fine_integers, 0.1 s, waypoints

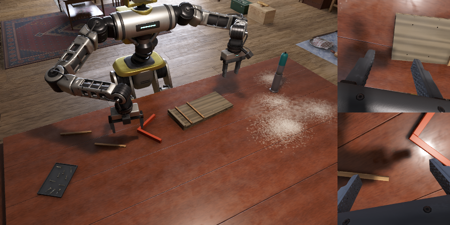R 409 -232 83, -15 6 -99, 21 98 3, 110. L 360 320 178, 0 0 -100, 0 -100 0, 60. Base. Camera 1241 -427 880, -69 32 -65, 43 90 -1
40856,-23199,8274,-3111,-29637,-634,10972,35956,31959,17840,31378,-14,-61,5960,0,0,0

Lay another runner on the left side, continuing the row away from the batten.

41029,-28042,7968,-3860,-29281,-698,10972,35953,31958,17795,31274,-182,-74,5960,8,2,5
